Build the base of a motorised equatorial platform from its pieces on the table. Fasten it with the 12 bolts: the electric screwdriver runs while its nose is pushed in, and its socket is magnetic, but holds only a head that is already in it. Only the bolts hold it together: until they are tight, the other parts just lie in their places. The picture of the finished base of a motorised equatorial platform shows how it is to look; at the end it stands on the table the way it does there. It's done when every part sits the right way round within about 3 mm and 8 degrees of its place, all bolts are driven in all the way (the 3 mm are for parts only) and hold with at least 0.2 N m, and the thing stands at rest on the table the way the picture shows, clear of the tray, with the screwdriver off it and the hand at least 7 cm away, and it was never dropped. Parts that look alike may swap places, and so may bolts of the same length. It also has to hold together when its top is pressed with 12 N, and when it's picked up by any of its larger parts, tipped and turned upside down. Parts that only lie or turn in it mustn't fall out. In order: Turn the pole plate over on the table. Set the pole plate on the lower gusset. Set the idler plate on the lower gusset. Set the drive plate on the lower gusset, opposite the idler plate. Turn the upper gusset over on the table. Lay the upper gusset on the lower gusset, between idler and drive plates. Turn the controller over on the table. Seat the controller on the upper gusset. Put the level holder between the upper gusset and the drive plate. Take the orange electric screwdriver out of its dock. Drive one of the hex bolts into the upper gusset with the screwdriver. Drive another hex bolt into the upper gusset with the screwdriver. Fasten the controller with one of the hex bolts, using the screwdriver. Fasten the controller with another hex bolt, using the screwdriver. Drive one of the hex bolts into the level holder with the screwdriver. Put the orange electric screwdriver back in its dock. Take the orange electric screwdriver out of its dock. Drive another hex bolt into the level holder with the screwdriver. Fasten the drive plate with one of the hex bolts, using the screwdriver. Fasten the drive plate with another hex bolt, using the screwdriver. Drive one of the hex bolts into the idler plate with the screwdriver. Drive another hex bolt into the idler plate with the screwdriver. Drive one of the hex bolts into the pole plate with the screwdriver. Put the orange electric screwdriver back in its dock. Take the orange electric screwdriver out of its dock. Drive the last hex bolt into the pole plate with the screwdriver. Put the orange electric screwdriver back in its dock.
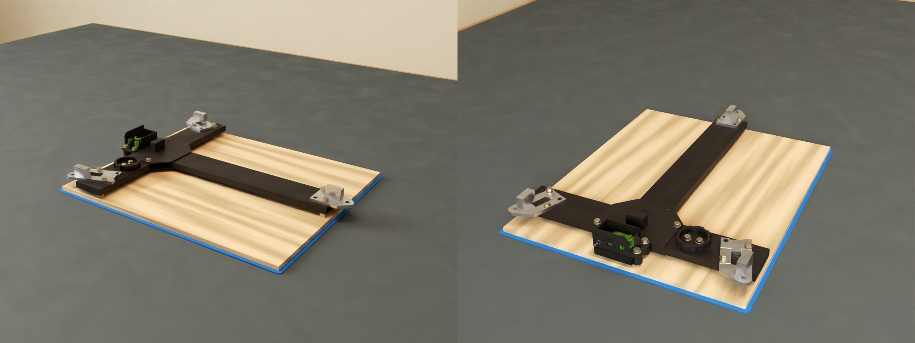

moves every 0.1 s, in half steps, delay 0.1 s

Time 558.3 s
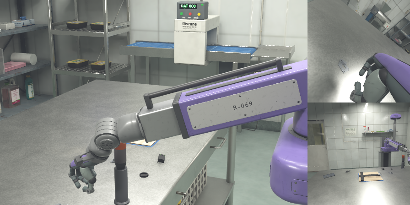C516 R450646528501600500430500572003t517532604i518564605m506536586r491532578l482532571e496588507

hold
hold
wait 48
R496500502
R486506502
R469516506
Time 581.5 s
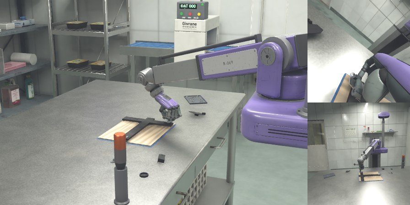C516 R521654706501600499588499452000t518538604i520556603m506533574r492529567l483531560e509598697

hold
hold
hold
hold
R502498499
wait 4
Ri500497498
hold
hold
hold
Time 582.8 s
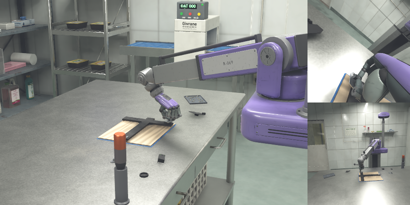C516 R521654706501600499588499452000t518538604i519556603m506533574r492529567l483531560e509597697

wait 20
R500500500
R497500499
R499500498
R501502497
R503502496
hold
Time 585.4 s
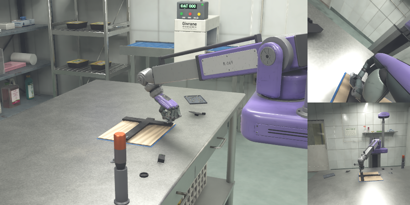C516 R521654706501600499588499452000t518538604i519556603m506533574r492529567l483531560e509598697

R502500499
hold
R501502497
hold
hold
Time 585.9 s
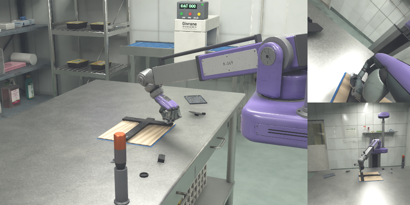C516 R521655705501600499588499452000t518538604i519556603m506533574r492529567l483531560e509599696

R501500502
hold
R502500499
hold
Rt501502499
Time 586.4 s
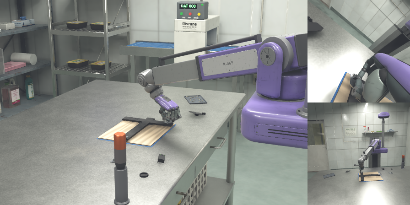C516 R521655706501600499588499452000t518538603i519556603m506533574r492529567l483531560e509599696

hold
hold
hold
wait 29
Rt500502499i501497499
Rt500501500i500499500
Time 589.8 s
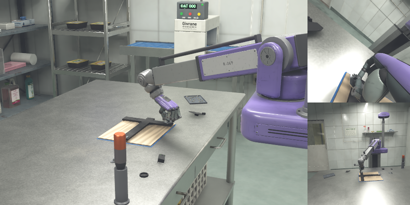C516 R521655705501600499588499452000t518538604i519556603m506533574r492529567l483531560e509599696

Rt500499500i500501500r500500499
Rr500499500
Rt500499500i500501500r499500500
Rt500499500i500501500r500501500
Rt500497500i499503500r500501500
Rt500493501i499506501m500501503r500500502l500500502
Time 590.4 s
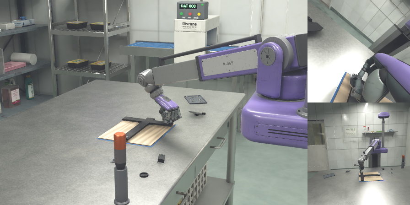C516 R521655705501600499588499452000t518536604i519558604m506533574r492529567l483531560e509599696

Rt500494501m500500506r500500505
Rt500498500m500500507r500500506l500499506
Rm500503508r499502507l499501508
Rm500503506r499502505
Rt499501500m500503504l500501503
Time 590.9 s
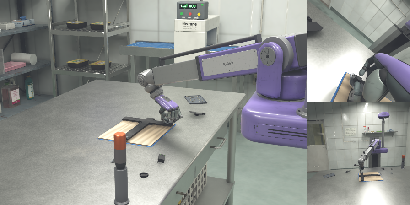C516 R521655705501600499588499452003t518531604i518564605m507533582r492530574l483531566e509599696

R500490500m500501502r500500502l500501502
R500480500r500500501
R500472500
R500468500l500500501
R502478499
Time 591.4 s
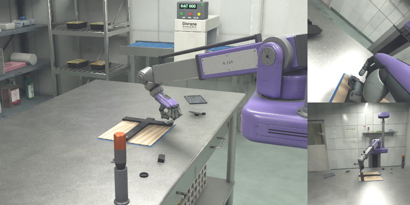C516 R521652706501600499588499452003t517532604i518564605m507536586r491531578l482532570e509596696

R502492499
hold
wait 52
R502496499
R498486496
R494476492500496500500
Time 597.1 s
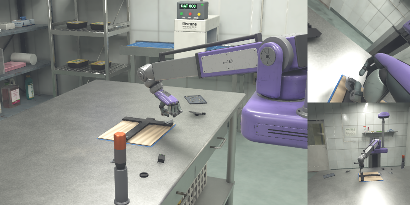C516 R521649706501600499588499452003t517532604i518564605m507536586r491531578l482532570e509593696

R491476486500488500500
R490484485501480502500
R487492482501470502500
R486494480500464500500
R486494480502462499500
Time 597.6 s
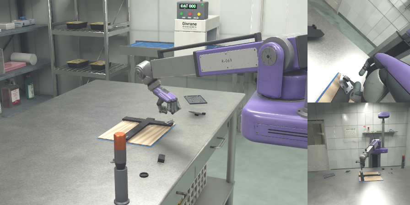C516 R518645702500600499594500466003t517532604i518564605m507536586r491531578l482532570e506590690

R486494480502462499500
R485496478500462500500
R485496478500462500500
R486496480500462500500
R486498480500462500500
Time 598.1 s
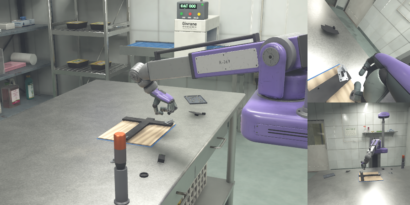C516 R514644697501600500600499501003t517532604i518564605m507536586r491531578l482532570e503589675

R486498480500462500500
R485498478501462502500
R486500480501462502500
R486500480500462500500
R486498480500462500500
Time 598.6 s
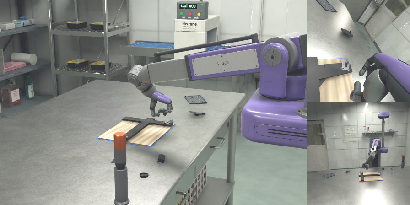C516 R510644692501600500593500536003t517532604i518564605m507536586r491531578l482532570e503588662

R488498479500462500500
R487498477501462502500
R486498480501462502500
R486498480500462500500
R486498480500462500500
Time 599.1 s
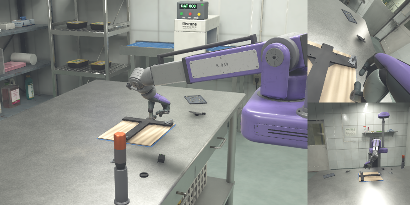C516 R506644686501600500575500567003t517532604i518564605m507536586r491531578l482532570e507588650

R486500480501462502500
R486500480501462502500
R486498480500462500500
R486498480500462500500
R486498480501462502500
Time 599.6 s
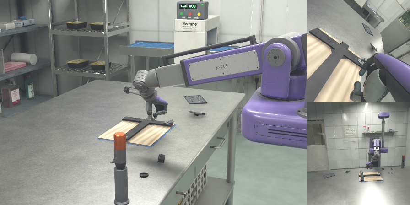C516 R502644681501600500546500589003t517532604i518564605m507536586r491531578l482532570e511587640

R486498480499462503500
R484500481498462501500
R486500480500464500500
R486498480501462502500
R486498480501462502500
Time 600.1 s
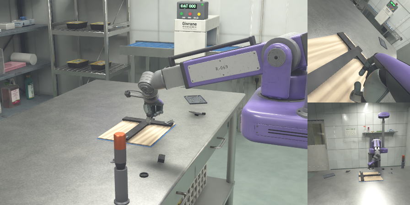C516 R497644676502600500513500599003t517532604i518564605m507536586r491531578l482532570e517587634

R486498480500462500500
R484498481498462501500
R484500481499462503500
R486500480499462503500
R489498481498462501500
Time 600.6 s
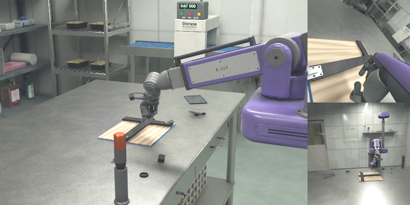C516 R493644670501600500477500597003t517532604i518564605m507536586r491531578l482532570e522587630

R487498482500462500500
R486500480501462502500
R486500480499462503500
R487500482498462501500
R486498480498462501500
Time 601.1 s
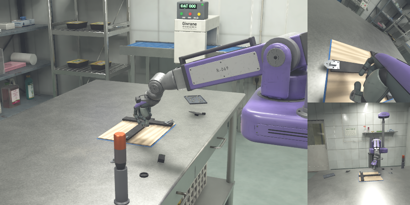C516 R489644665501600500444500583003t517532604i518564605m507536586r491531578l482532570e527587630

R486498480498462501500
R486498480498462501500
R484498481500462500500
R484498481500462500500
R484498481498462501500
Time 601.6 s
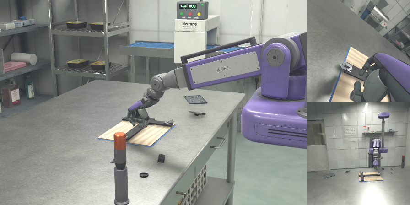C516 R485644660501600500418501558003t517532604i518564605m507536586r491531578l482532570e528586632

R484500481498462501500
R486500480498462501500
R486498480498462501500
R484498481498462501500
R484500481498462501500
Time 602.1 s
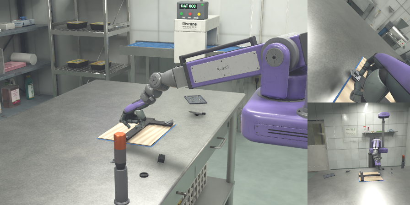C516 R480644654501600501403501525003t517532604i518564605m507536586r491531578l482532570e526586635

R486500480497462499500
R486500480497460499500
R486500480498460501500
R486498480498462501500
R486498480497462499500
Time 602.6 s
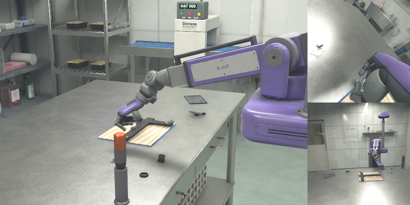C516 R476644649500600501401501489003t517532604i518564605m507536586r491531578l482532570e522587640

R486498480497462499500
R484500481498462501500
R486500480498462501500
R486498480500462500500
R487498482500462500500
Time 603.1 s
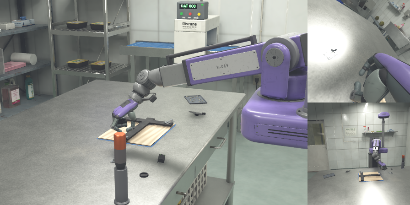C516 R472644644500600500411500455003t517532604i518564605m507536586r491531578l482532570e514588644

R487500482500462500500
R486500480497462499500
R486500480497462499500
R484498481500462500500
R484498481500464500500
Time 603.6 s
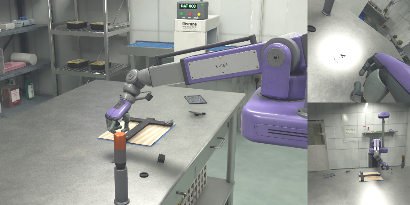C516 R468645638500600500432500426003t517532604i518564605m507536586r491531578l482532570e503588647

R484500481500462500500
R484500481500462500500
R484500481499462498500
R484502481497462499500
R486502480498462501500
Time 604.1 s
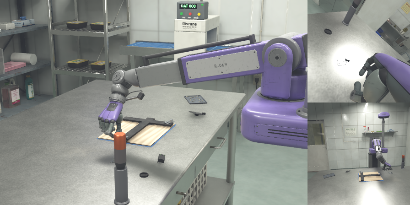C516 R463645633501600500462501407003t517532604i518564605m507536586r491531578l482532570e490588646

R488500484500466500500
R489500485500468500500
R489506485500476500500
R489510485500488500500
R493508490
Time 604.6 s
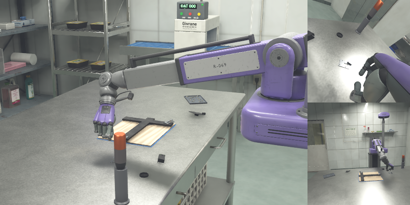C516 R459646629500600500492500400003t517532604i518564605m507536586r491531578l482532570e479590644

R498502496
R502498499500500500500
hold
hold
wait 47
R506502493
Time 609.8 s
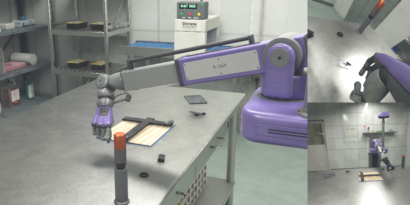C516 R458647627500600500494500400003t517532604i518564605m507536586r491531578l482532570e477591643

R512508483
R518516467
R523522451
R528526442500502500500
R531528443
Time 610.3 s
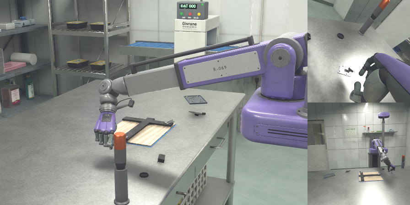C516 R462651619500600500494500400003t517532604i518564605m507536586r491531578l482532570e481594637

R524530458
R514528478
R506524493
R504516498
R502508499
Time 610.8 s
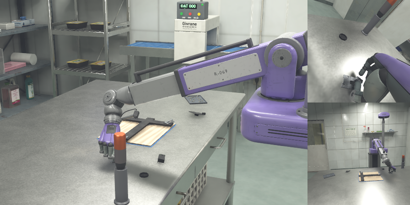C516 R466659611501600500493500400003t517532604i518564605m507536586r491531578l482532570e486600629

hold
hold
R503498501
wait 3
R501498502t500504500i500496500
Rt500505500
R502498504i501495499
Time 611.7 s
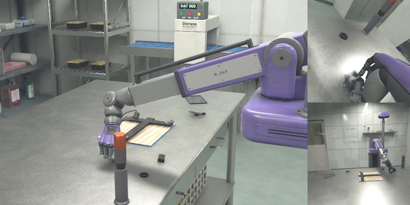C516 R466660611501600500493500400000t517534604i518562605m507536586r491531578l482532570e486601629

R501498502i501495499
Rt500501500i501495499
Rt500502500i500495499
Rt500499499i500499499r500500499
Rt501502498i501498498m500499496r500499496l501499497
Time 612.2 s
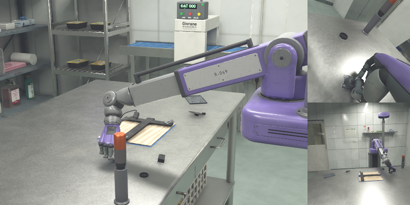C516 R466660611501600500493500400000t517537605i519556604m507536586r491531578l482532570e485601629

Rm500498496l502499496
Rt501504498i501496498m500498496r500499496
Rm500498496r500499496l501499496
Rm500499496r500499496l501499496
Rm500499496r500499496
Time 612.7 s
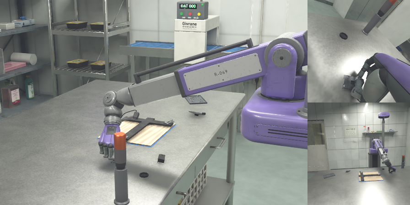C516 R466660611501600500493500400000t518537604i520556603m507533580r491530573l483531565e485601629

Rt500503499m500499496r500499496l501500498
Rm500499496r500499496l501501498
Rm500500497r500500496
Rt500503498
Rr500500497
Rr500500497
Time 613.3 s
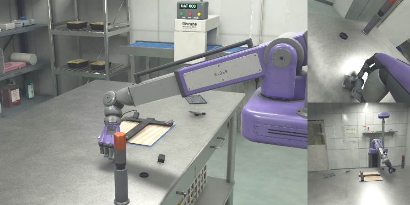C516 R466660611501600500493500400000t518538604i520556604m507533575r492529568l484531560e485601629

hold
hold
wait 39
R503496501
R503490501
R501482502
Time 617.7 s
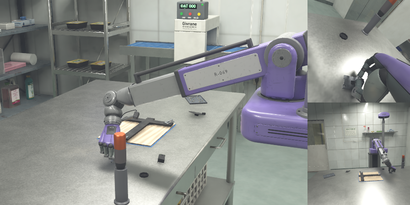C516 R466659611501600500493500400000t518538604i520556604m507533574r492529568l484531560e486601629

R502474499
R502470499
R503472501
R503478501
hold
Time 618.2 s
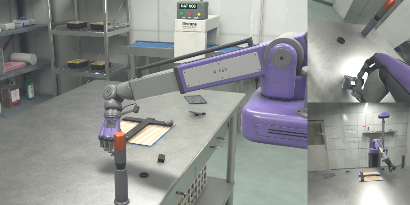C516 R466653611500600500493500400000t518538604i520556604m507533574r492529568l484531560e486596629

hold
hold
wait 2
Rt501502499
B500496500
B500487500
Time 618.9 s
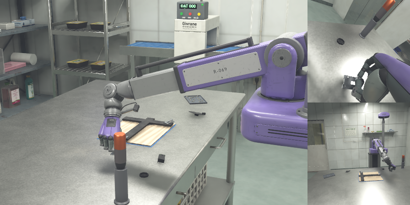C516 R466652611501600500493500400000t518538604i520556604m507533574r492529568l484531560e486595629

Rt500503498 B500475500
B501464501
B501454501
B501446501
B501441501
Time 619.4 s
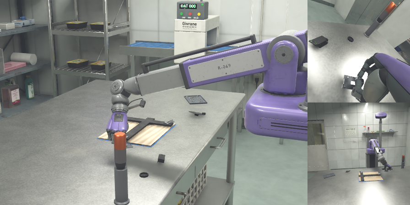C516 R473652628501600500493500400000t518538604i520556604m507533574r492529568l484531560e492595643

B501438501
B501436501
B501437501
B500441500
B500447500
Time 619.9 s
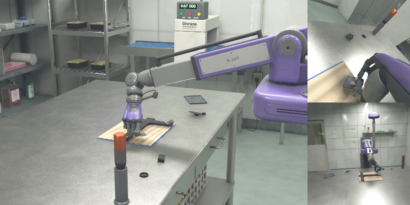C516 R486652660501600500493500400000t518538604i520556604m507533574r492529568l484531560e504595674

B501454501
B501463501
B500475500
B500486500
hold
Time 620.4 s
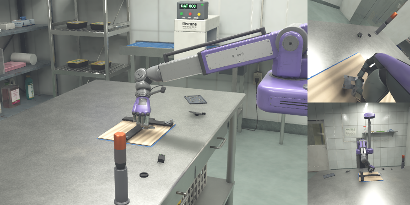C516 R493652679500600500494500400000t518538604i520556604m507533574r492529568l484531560e513595695

hold
hold
hold
hold
hold
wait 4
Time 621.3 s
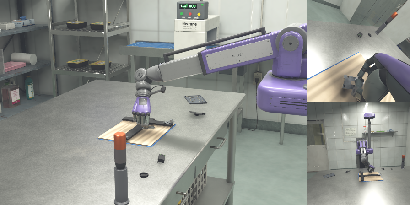C516 R493652678501600500494500400000t518538604i520556604m507533574r492529568l484531560e513595696

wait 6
R501488502
R501478502
R501474506500506500500
R499474512500514500500
R493478519500524500500
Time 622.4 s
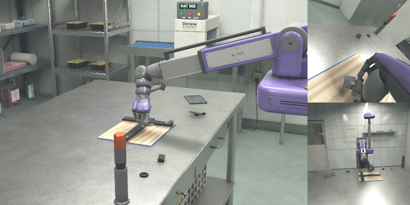C516 R493649679501600500492500400000t518538604i520556604m507533574r492529568l484531560e513592696

R490482525500532500500
R487486533500536500500
R486490536500538500500
R486494536501538502500
R486494536501538502500
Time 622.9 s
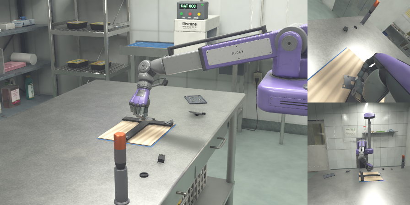C516 R490645686501600500464500407000t518538604i520556604m507533574r492529568l484531560e517588702

R486496536501538502500
R486498536501538502500
R486498536501538502500
R487498537500538500500
R488498535500538500500
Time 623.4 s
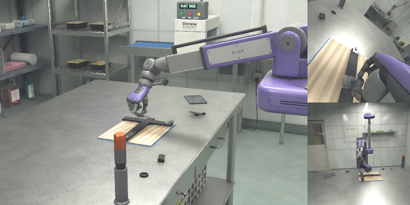C516 R486644696501600500433500425000t518538604i520556604m507533574r492529568l484531560e522588706

R488500535501536502500
R488500535501536502500
R486500536501538502500
R486500536501538502500
R486500536501538502500
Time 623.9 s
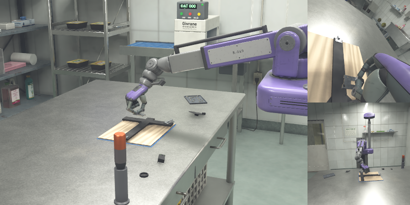C516 R482645705501600499412500453000t518538604i520556604m507533574r492529568l484531560e524588709

R488500535502538499500t501503499
R487500533502538499500
R487500533503538501500
R487500533501536502500t501503498
R485502534501536502500
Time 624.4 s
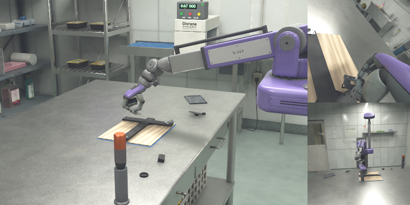C516 R477646715501600499401501487000t518537604i520556604m507533574r492529568l484531560e525589709

R485502534502538499500
R485504534502538499500
R484506532503538501500
R486510531503536501500
R490512529500534500500t500503498
